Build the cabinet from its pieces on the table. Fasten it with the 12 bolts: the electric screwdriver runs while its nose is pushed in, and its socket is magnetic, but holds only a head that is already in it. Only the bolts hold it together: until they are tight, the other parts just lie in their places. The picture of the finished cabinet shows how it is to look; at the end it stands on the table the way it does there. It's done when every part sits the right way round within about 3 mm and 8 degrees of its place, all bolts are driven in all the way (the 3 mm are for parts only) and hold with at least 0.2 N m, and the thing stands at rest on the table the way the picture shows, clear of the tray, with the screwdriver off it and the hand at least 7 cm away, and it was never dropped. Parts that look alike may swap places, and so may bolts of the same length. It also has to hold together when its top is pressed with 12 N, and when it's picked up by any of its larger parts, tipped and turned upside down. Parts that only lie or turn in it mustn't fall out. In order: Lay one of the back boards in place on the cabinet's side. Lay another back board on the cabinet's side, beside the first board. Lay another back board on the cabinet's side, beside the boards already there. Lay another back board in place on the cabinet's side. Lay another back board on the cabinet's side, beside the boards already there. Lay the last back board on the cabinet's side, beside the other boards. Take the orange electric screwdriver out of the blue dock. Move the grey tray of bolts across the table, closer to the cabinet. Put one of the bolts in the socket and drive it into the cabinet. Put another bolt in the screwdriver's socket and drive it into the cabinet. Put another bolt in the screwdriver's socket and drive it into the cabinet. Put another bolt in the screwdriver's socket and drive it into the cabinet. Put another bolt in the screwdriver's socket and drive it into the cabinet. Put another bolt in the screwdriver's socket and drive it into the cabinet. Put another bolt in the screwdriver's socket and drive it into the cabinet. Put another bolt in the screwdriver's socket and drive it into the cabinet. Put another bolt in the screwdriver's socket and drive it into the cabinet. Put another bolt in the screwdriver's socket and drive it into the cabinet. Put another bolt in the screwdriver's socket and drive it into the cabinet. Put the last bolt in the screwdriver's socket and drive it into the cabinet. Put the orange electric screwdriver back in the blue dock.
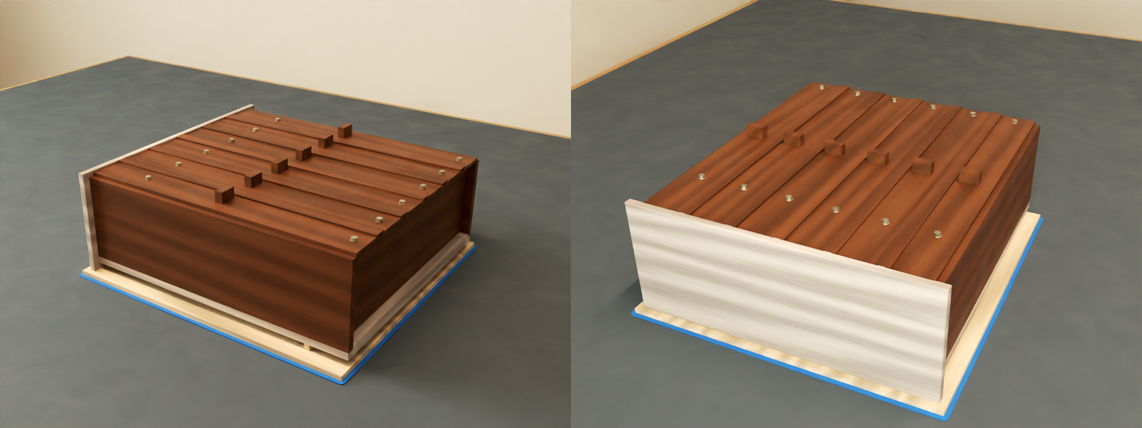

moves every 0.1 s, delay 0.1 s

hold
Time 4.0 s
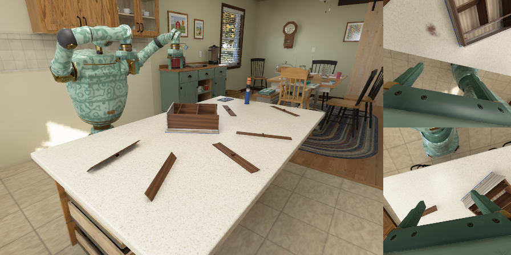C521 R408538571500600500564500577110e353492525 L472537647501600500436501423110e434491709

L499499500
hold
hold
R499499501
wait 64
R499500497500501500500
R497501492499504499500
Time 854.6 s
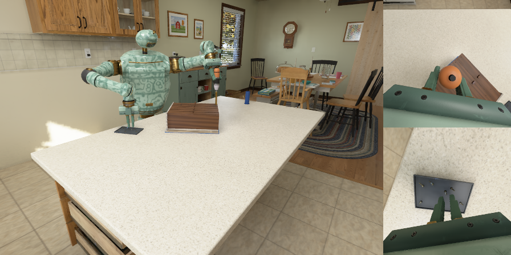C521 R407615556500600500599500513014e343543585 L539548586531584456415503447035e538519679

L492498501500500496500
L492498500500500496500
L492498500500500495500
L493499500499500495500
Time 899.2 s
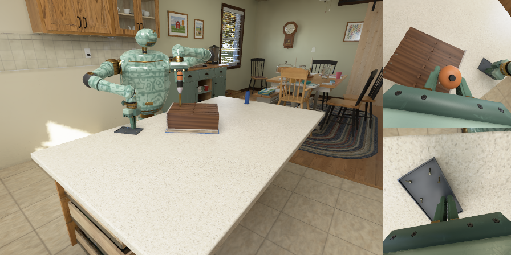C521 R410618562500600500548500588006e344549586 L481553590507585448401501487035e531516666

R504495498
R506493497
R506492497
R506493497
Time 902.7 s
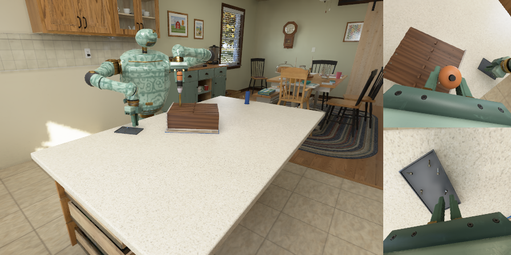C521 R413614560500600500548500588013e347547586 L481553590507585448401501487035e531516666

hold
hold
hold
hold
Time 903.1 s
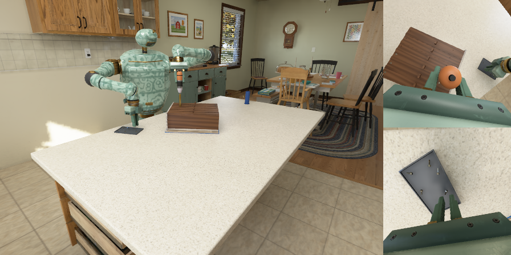C521 R413614560500600500548500588013e347547586 L481553590507585448401501487035e531516666

R500500499500504500500
R500502499500510500500
R500503499500516500500e499509501
R499504499500521500500e499532507
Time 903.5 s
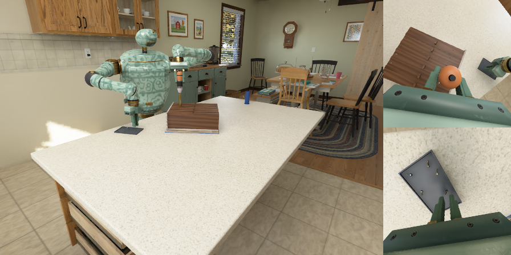C521 R413615559500600500556500583013e347549586 L481553590507585448401501487035e531516666

R499505498500525500504e501552514
R498506498500528500500e507557519
R497506497501526500497e510544517
R498504497501515500500
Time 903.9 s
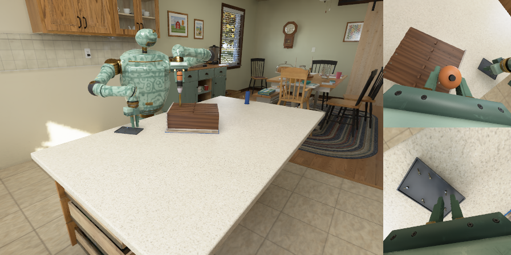C521 R413617559501600501583499556017e349569592 L481553590507585448401501487035e531516666

R499501499
hold
hold
hold
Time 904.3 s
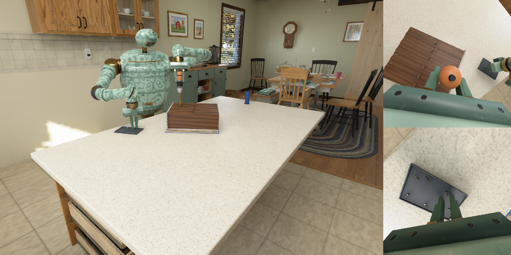C521 R412617558501600501587499549014e350570593 L481553590507585448401501487035e531516666

hold
hold
hold
hold
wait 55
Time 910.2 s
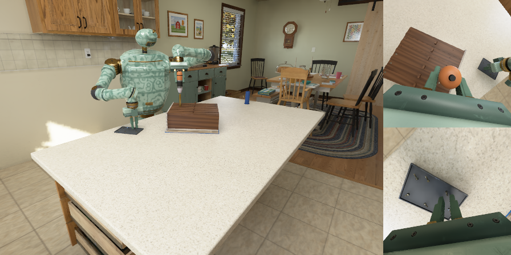C521 R412617558501600501587499549014e350570593 L481553590507585448401501487035e531516666

hold
hold
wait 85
R500499500500500500494
R500496500
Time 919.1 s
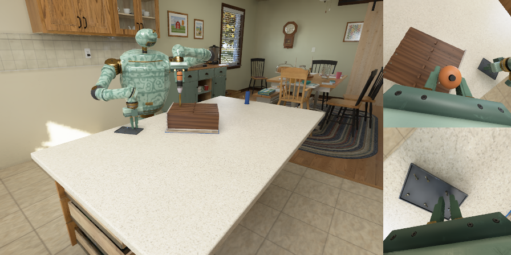C521 R412617558501600501587499549006e350570593 L481553590507585448401501487035e531516666

R500493500500498500508 L500503499
R500490500500492500500 L500501499
R500487499500486500532 L500497500
R499488499500478500500 L501492501
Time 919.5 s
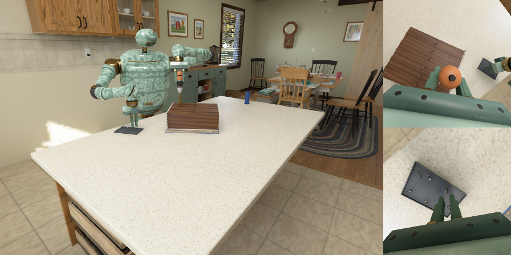C521 R412613558501600501581499559040e349567592 L481552590507585448401501487035e531516666

R497492500500473500540e494485494 L501487501
R497494501500471500540 L500480501
R498494501500471500540 L498480501
R497495499500470500500e495485495 L499485501
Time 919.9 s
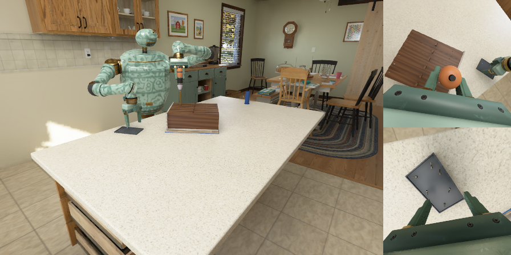C521 R412610558500600501549499587097e347562589 L481546590507585448401501487035e530512667

R497495499500467500500e494480494 L500489500
R497494500500463499500
R496493500500460499500
R497493499500459500500
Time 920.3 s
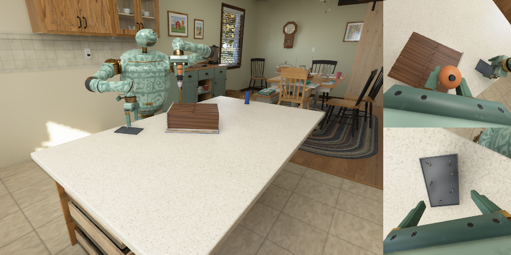C521 R410608557500600501496499600110e344554587 L481544590507585448401501487035e530511667

R497493499500459500500
R497493500500460500500
R496493501500459500500
R497493500499459499500
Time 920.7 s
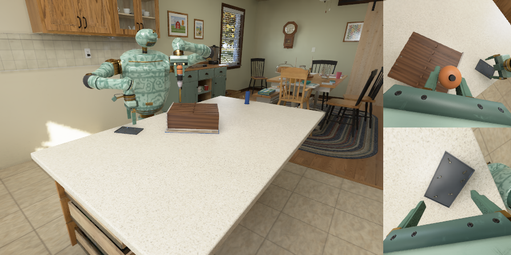C521 R409605557499600501439499579110e343549586 L481544590507585448401501487035e530511667

R497494500500460499500
R497494500500460500500
R497493499499460500500
R497493499500460500500
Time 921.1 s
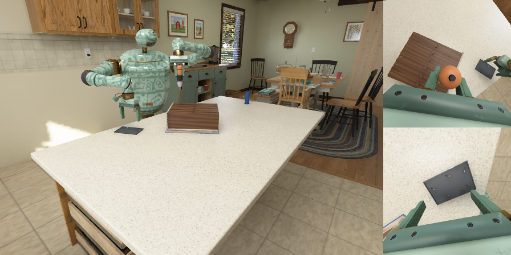C521 R408603556500600500405500530110e342544586 L481544590507585448401501487035e530511667

R496493500500459500500
R497493500500459500500
R497494500500459500500
R497493500500460500500
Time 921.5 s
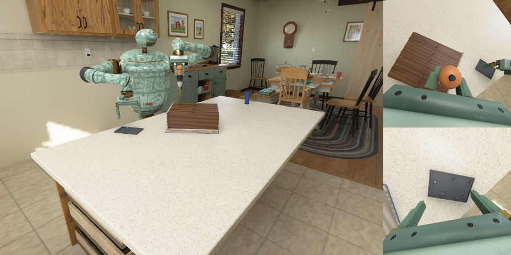C521 R407600556500600500405500469110e341539586 L481544590507585448401501487035e530511667

R496493499500459499500
R496494499500459500500
R496494500500459500500
R497494501500462500500
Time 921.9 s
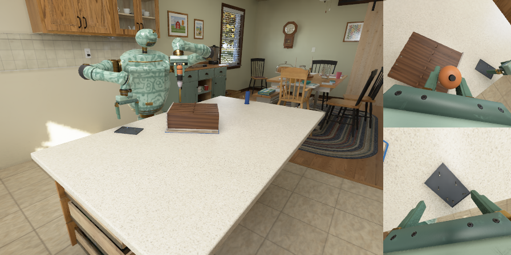C521 R405598556500600500441500419110e340535586 L481544590507585448401501487035e530511667

R498494500500468500500
R498496500500477500500
R499497500500486500500
R499498501500493500500
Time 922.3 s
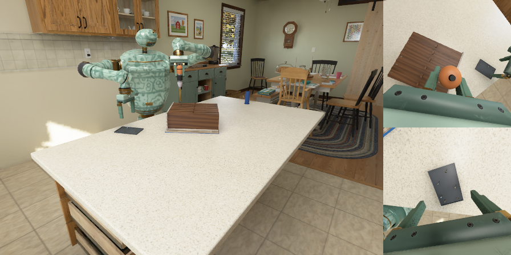C521 R404596555500600500473500404110e339533586 L481544590507585448401501487035e530511667

R500499501
hold
hold
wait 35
R500506501
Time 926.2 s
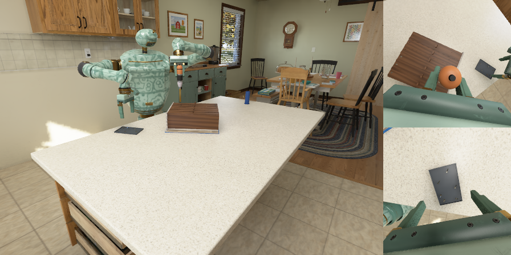C521 R404596555500600500475500403110e339533586 L481544590507585448401501487035e530511667

R499515500
R499527500
R499537499
R500538500
